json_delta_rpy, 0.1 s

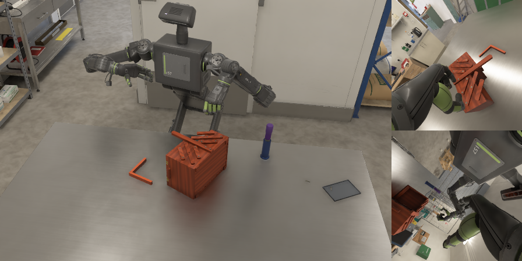R 360 -75 1117, 50 86 -11, -87 49 -8, 96, tips 15 -12 123, 21 106 124, 4 106 125, -12 106 122, -28 105 102. L 412 326 1079, 0 1 -100, -97 26 0, 19, tips 16 -23 107, 17 -70 108, 6 -44 74, -10 -40 66, -21 -39 60. Base. Camera 1813 830 2090, -74 -31 -60, -39 92 1

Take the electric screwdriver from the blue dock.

{"right": {"position": {"x": -0.3, "y": 1.2, "z": 0.1}}, "left": {"position": {"x": -0.2, "y": 1.1, "z": 0.1}}, "base": {"forward": -4.1, "left": 12.5, "turn_left": 0.5}}
